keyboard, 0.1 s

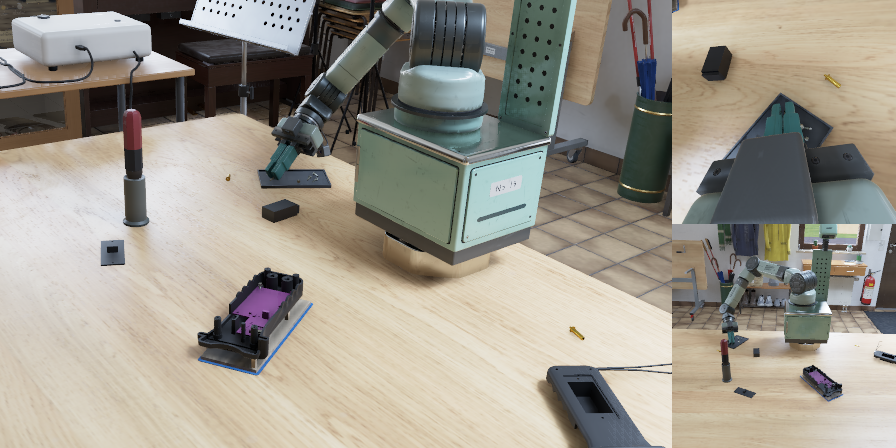R -94 620 1660, -45 59 -67, -83 0 56, 6. Camera 1405, 2 40 91, 100 -6 0

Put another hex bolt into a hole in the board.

> r4 s1 x6
